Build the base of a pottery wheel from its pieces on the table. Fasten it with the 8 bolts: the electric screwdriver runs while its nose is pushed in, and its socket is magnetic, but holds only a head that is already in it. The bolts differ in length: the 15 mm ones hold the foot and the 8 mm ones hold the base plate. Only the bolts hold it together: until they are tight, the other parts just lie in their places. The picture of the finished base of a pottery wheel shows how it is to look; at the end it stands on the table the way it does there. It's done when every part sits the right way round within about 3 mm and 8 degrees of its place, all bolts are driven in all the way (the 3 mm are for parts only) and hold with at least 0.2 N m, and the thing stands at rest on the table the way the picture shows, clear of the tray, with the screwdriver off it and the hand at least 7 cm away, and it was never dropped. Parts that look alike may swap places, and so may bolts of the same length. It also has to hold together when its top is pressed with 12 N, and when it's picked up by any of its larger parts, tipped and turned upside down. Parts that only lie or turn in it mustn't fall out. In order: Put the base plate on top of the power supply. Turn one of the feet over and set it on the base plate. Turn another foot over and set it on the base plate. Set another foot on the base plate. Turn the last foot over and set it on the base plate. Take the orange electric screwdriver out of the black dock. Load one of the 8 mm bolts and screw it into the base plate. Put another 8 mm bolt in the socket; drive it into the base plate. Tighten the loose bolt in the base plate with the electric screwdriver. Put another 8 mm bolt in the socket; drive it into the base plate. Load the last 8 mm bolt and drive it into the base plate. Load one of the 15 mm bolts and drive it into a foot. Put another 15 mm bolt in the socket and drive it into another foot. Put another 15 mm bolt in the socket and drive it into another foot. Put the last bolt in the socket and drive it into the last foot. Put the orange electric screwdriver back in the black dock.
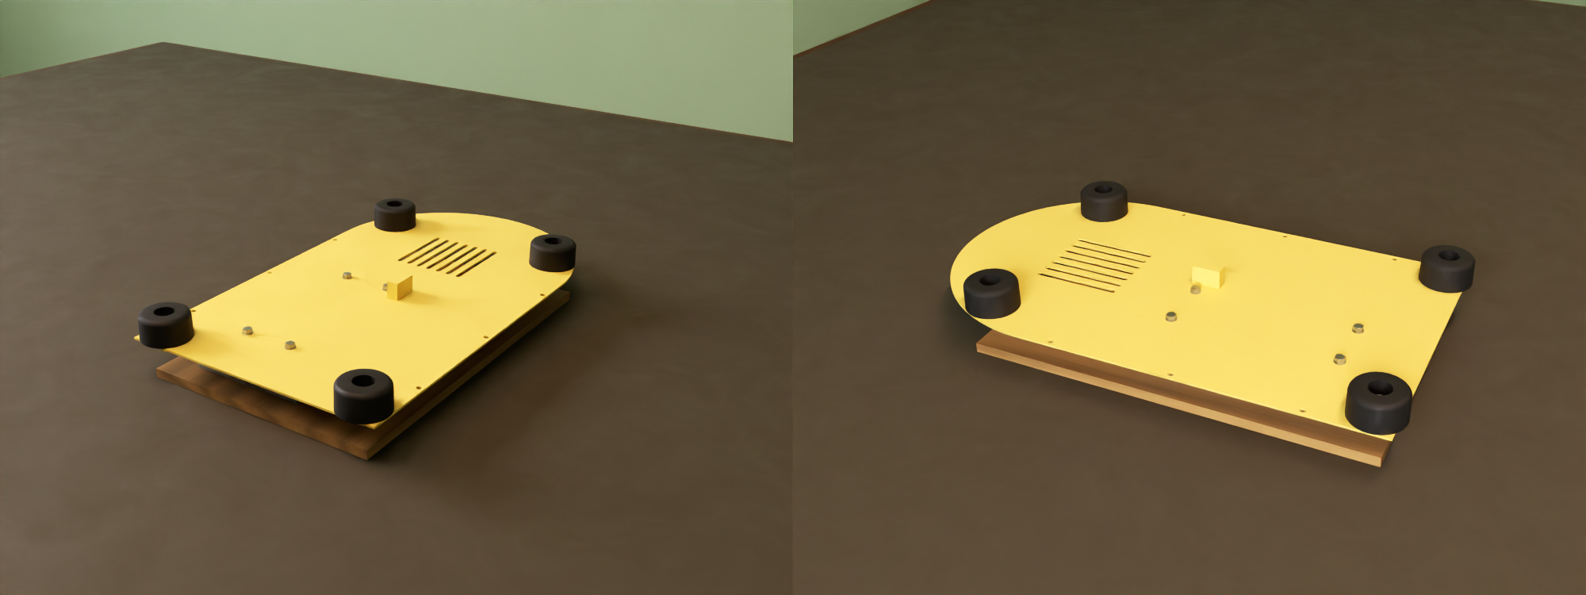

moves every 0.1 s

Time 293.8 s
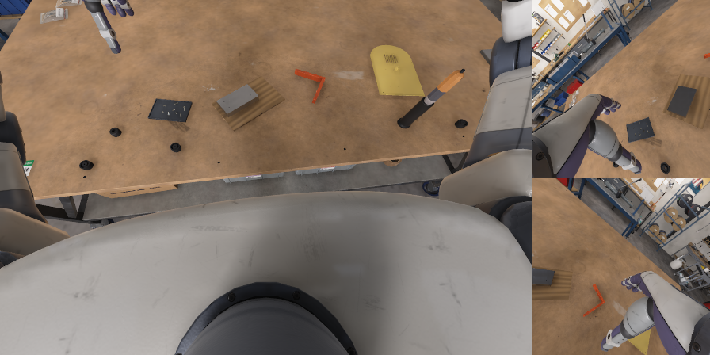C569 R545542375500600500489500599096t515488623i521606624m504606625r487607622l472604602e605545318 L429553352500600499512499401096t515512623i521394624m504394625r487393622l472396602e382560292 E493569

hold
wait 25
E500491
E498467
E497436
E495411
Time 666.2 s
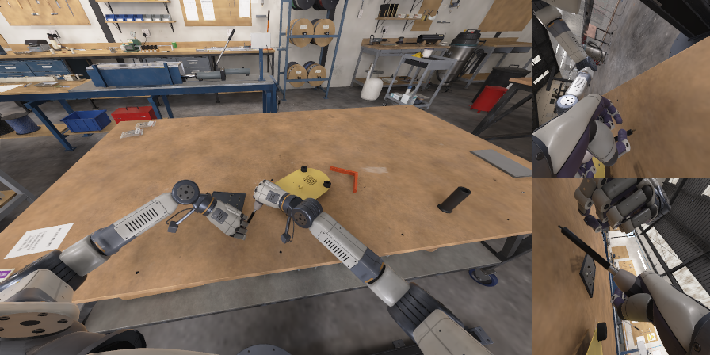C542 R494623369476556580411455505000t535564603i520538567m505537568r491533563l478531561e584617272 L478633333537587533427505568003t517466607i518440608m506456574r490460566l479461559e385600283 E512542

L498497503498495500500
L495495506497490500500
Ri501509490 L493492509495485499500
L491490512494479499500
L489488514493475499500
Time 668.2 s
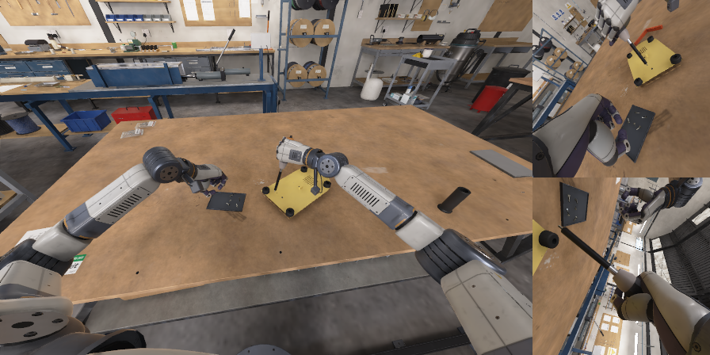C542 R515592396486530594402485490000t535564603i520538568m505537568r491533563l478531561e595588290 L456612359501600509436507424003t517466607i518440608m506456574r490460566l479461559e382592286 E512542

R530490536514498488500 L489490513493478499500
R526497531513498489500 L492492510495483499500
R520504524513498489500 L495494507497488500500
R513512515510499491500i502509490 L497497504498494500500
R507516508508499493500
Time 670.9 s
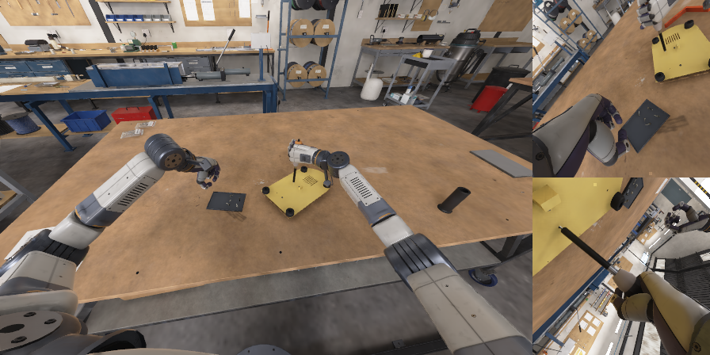C542 R529599413486505599402512486000t535564603i520538567m505537567r491533563l478531561e582596292 L452608365501600499463499407003t517466607i518440608m506456574r490460566l479461559e385592291 E512542

hold
R500501500
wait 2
Ri502509490
hold
R500500500500500501500
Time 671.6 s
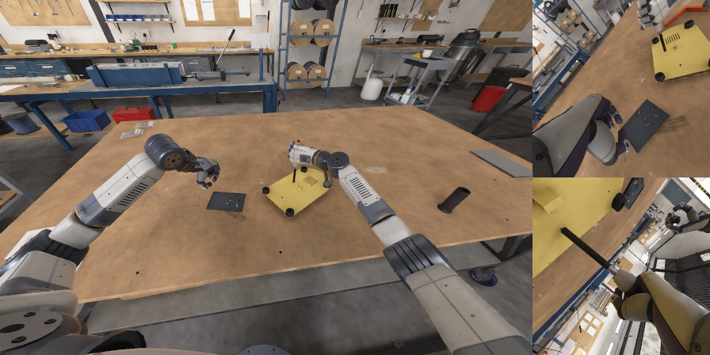C542 R529600413486505599402512486000t535564603i520538567m505537567r491533563l478531561e582596292 L452608365501600499463499407003t517466607i518440608m506456574r490460566l479461559e385592291 E512542

hold
Ri501509490
hold
hold
Rl501509486
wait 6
R499501501l500508486
hold
R500501500500500500500m500509491
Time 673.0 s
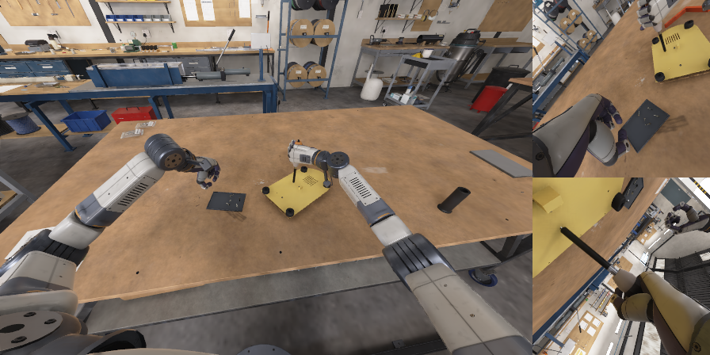C542 R529600413486505599402512485000t535564603i520538567m505537567r491533563l478531561e581596292 L452608365501600499463499407003t517466607i518440608m506456574r490460566l479461559e385592291 E512542

R501501498
R502501500
R501501502
R499502501
hold
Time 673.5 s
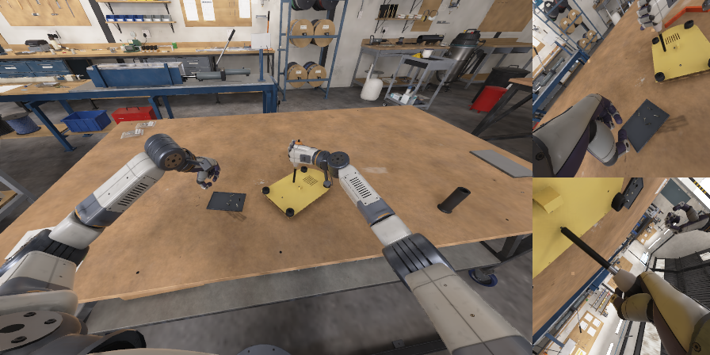C542 R529600413486506599402512485000t535564603i520538567m506537568r491533563l478531561e581596292 L452608365501600499463499407003t517466607i518440608m506456574r490460566l479461559e386592291 E512542

R500501499i500509491
R502501499
hold
R500501500
Ri501509490
hold
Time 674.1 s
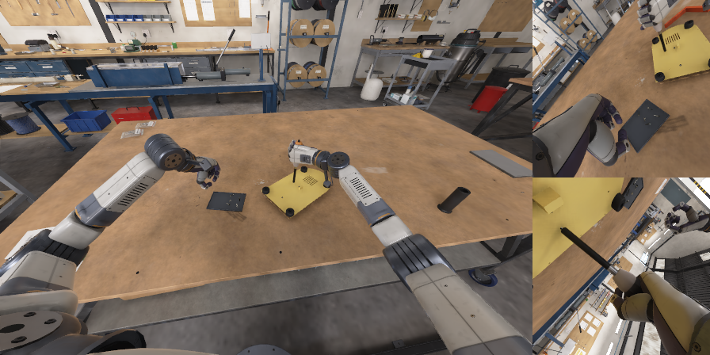C542 R529600413486505599402512485000t535564603i520538568m506537568r491533563l478531561e581597292 L452608365501600499463499407003t517466607i518440608m506456574r490460566l479461559e386592291 E512542

hold
hold
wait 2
Ri502509490
hold
hold
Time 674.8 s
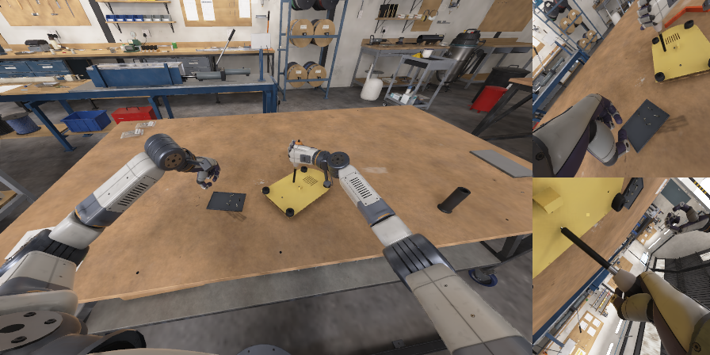C542 R529600413486505599402512485000t535564603i520538568m506537568r491533563l478531561e581596292 L452608365501600499463499407003t517466607i518440608m506456574r490460566l479461559e386592291 E512542

R500502500
hold
R501504501
R501505501i501509490
R501506501
